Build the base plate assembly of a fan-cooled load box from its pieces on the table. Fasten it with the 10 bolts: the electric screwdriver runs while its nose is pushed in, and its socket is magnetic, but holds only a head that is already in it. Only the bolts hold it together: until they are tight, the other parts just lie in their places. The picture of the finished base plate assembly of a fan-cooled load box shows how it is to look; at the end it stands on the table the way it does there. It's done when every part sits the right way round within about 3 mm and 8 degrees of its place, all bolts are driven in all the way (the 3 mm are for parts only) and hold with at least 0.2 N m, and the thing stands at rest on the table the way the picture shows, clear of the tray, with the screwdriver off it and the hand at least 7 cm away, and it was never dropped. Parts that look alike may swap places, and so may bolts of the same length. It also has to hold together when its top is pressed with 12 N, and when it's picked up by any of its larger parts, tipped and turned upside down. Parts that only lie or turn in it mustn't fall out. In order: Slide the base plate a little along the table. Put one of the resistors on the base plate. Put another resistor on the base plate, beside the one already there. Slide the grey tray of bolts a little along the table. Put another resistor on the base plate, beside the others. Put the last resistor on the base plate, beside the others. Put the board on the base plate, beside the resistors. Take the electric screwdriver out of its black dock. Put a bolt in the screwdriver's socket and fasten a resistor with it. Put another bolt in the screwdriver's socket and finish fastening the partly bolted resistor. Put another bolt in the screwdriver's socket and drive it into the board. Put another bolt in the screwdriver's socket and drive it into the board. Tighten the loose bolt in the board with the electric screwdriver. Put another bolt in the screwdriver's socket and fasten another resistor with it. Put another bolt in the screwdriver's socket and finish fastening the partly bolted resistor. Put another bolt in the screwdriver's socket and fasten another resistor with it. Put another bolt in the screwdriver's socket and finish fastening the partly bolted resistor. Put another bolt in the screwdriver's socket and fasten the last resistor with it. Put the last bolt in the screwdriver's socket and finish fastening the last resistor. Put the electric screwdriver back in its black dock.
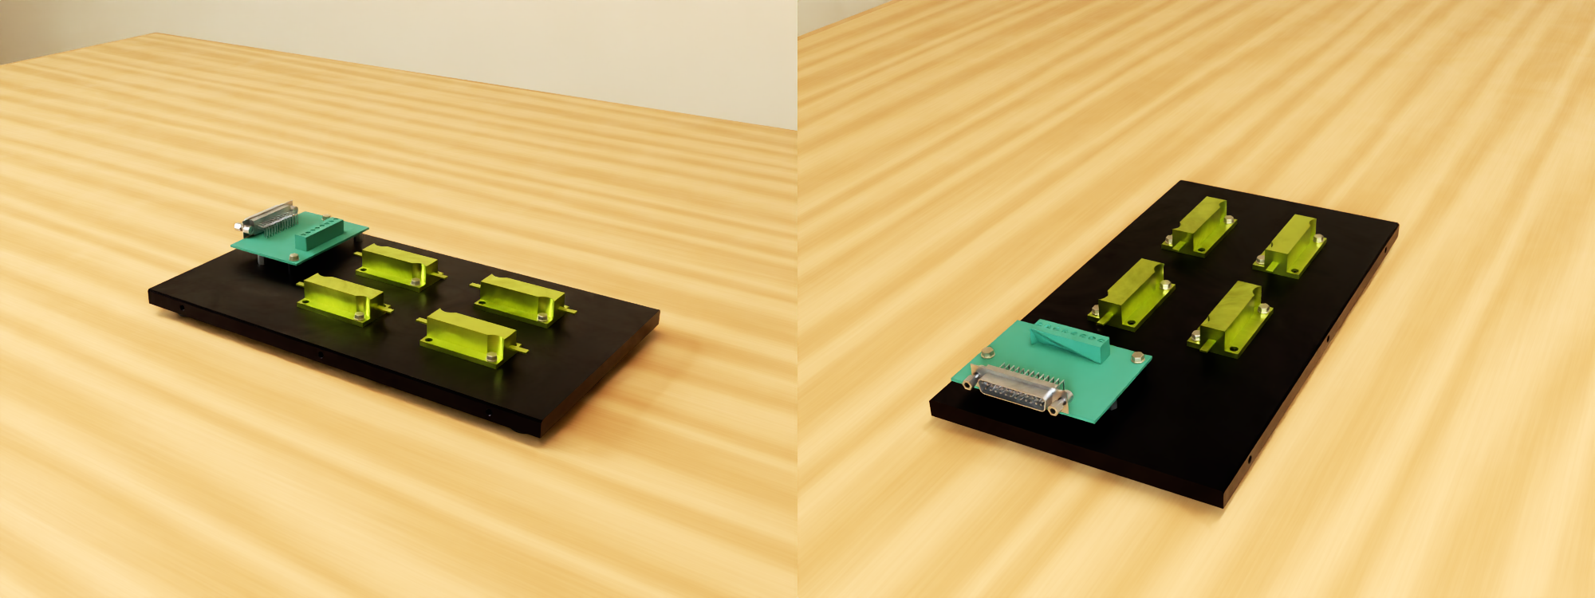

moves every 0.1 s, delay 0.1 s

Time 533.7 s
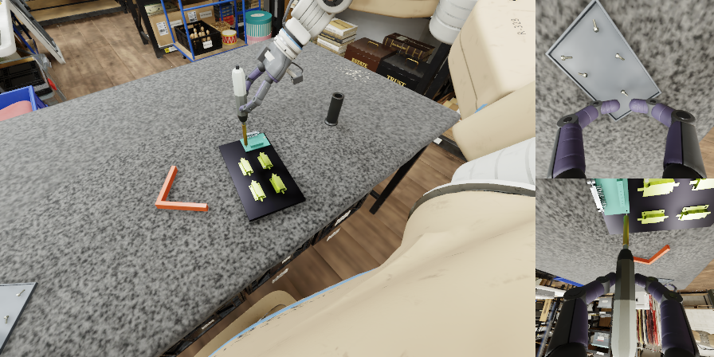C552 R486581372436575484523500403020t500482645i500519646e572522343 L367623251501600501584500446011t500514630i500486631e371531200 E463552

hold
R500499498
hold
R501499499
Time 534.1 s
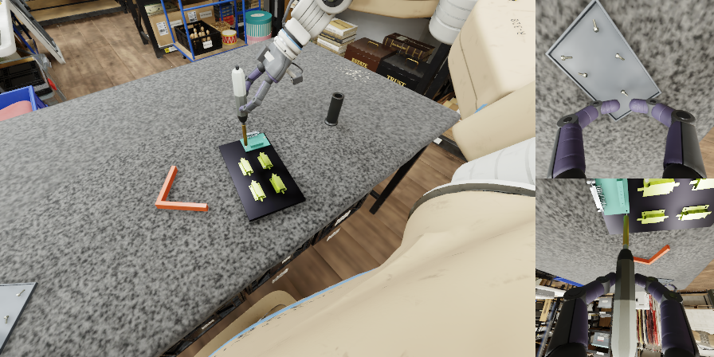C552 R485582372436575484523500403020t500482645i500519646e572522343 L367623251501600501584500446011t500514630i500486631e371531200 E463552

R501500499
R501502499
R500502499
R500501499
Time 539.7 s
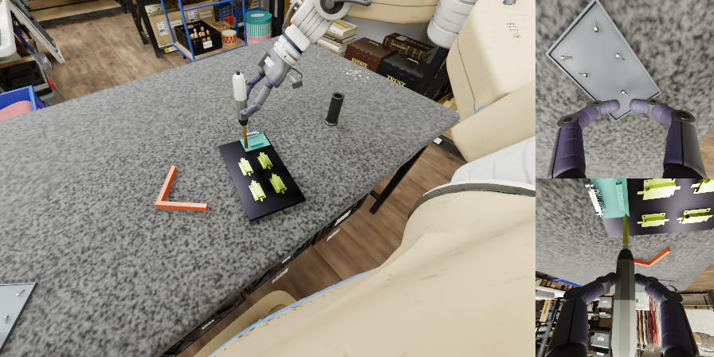C552 R486584372436575484523500403020t500482645i500519646e572523343 L367623251501600501584500446011t500514630i500486631e371531200 E463552

hold
R500500499
R500500499
R501500499
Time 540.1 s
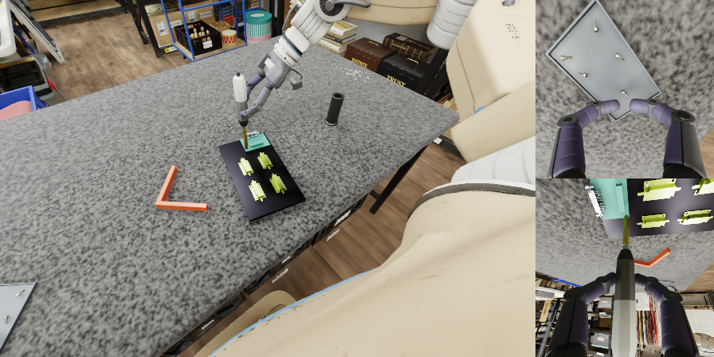C552 R486585372436575484523500403020t500482645i500519646e572524343 L367623251501600501584500446011t500514630i500486631e371531200 E463552

R501501499
R501498499
hold
hold
hold
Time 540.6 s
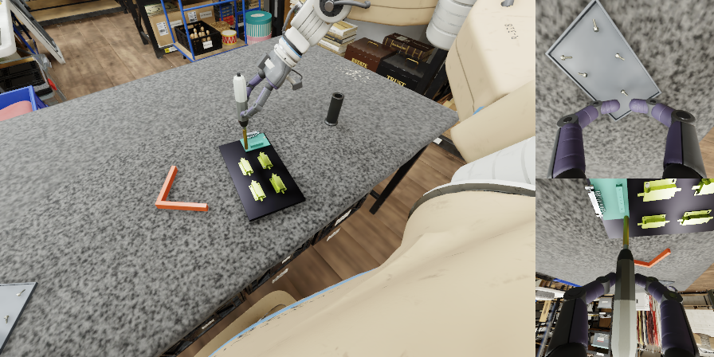C552 R486585372436575484523500403020t500482645i500519646e572524343 L367623251501600501584500446011t500514630i500486631e371531201 E463552

hold
hold
hold
hold
hold
hold
hold
hold
hold
hold
hold
hold
hold
hold
hold
hold
hold
hold
hold
hold
hold
Rt500533482
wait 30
R500499499
R500501499
R501503498
R501503499
R501503499
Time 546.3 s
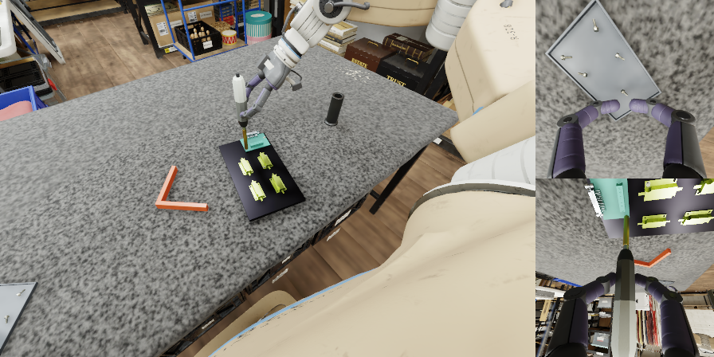C552 R485586372435575484524500403020t500482645i500519646e572524343 L367623251501600501584500446011t500514630i500486631e371531201 E463552

hold
R501503499
R501503499
R502503498
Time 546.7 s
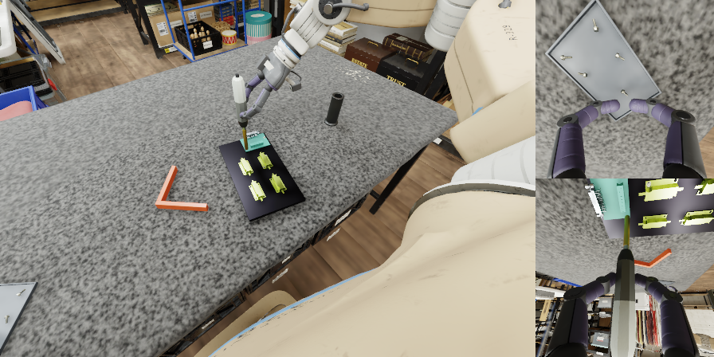C552 R485586372435575484524500403020t500482645i500519646e571525344 L367623251501600501584500446011t500514630i500486631e371531201 E463552

R502503498
R502504499
hold
hold
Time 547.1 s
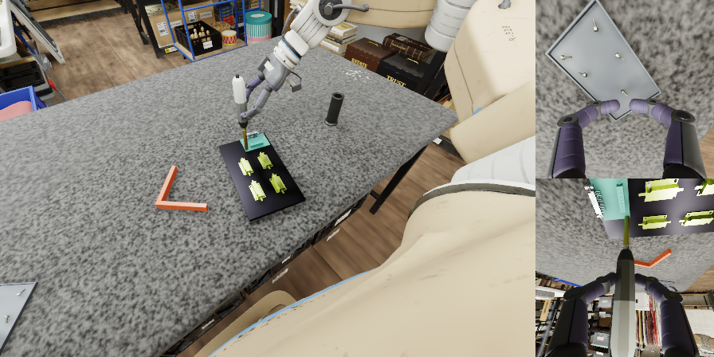C552 R485586372435575484524500403020t500482645i500519646e572525344 L367623251501600501584500446011t500514630i500486631e371531201 E463552

hold
hold
R501504498
hold
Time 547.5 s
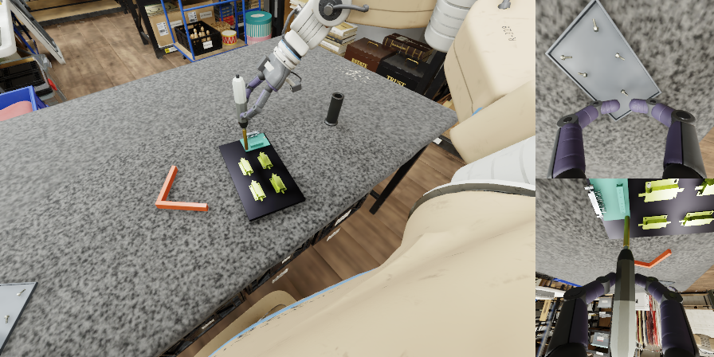C552 R485586372435575484524500403020t500482645i500519646e572525344 L367623251501600501584500446011t500514630i500486631e371531201 E463552

hold
hold
R502504499
hold
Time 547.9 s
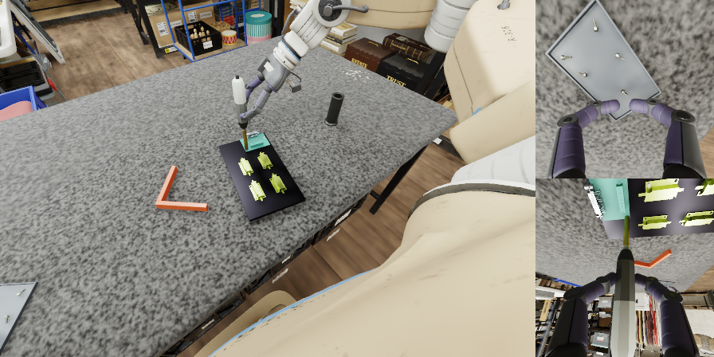C552 R485587372435575484524500403020t500482645i500519646e572525344 L367623251501600501584500446011t500514630i500486631e371531201 E463552

hold
hold
hold
hold
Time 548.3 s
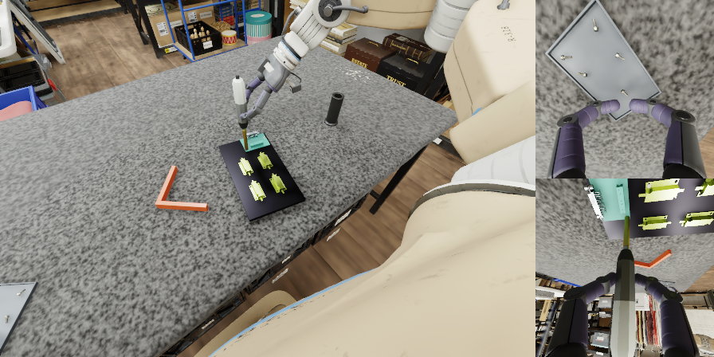C552 R485587372435575484524500403020t500482645i500519646e572525344 L367623251501600501584500446011t500514630i500486631e371531201 E463552

R501504499
hold
hold
hold
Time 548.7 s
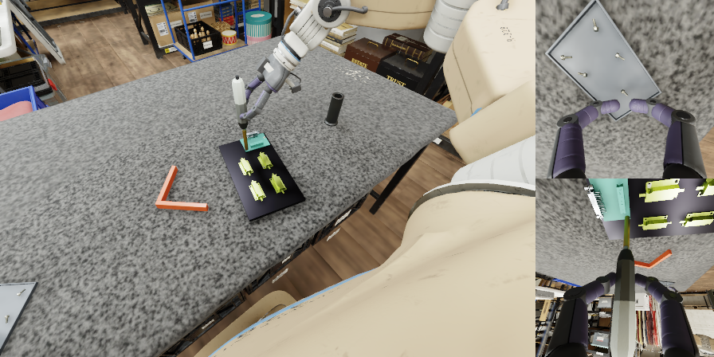C552 R485587373435575484524500403020t500482645i500519646e571525344 L367623251501600501584500446011t500514630i500486631e371531201 E463552

R502504498
hold
hold
hold
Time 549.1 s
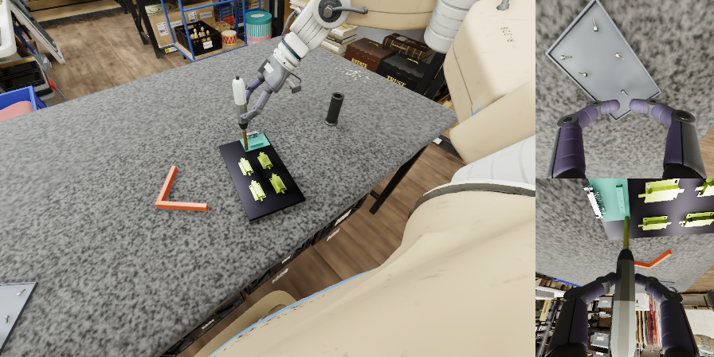C552 R485587372435575484524500403020t500482645i500519646e572525344 L367623251501600501584500446011t500514630i500486631e371531201 E463552

hold
hold
hold
hold
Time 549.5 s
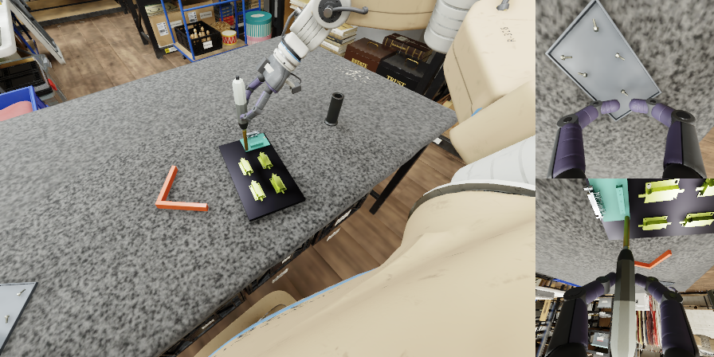C552 R485587372435575484524500403020t500482645i500519646e572525344 L367623251501600501584500446011t500514630i500486631e371531201 E463552

R501504499
hold
hold
hold
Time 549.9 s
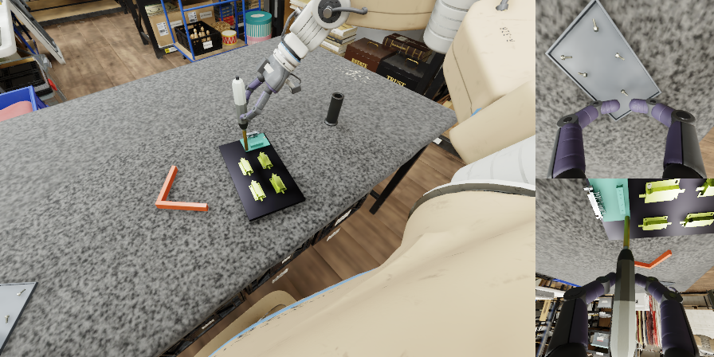C552 R485588372435575484524500403020t500482645i500519646e571525344 L367623251501600501584500446011t500514630i500486631e371531201 E463552

hold
hold
hold
Rt500534481i500457473
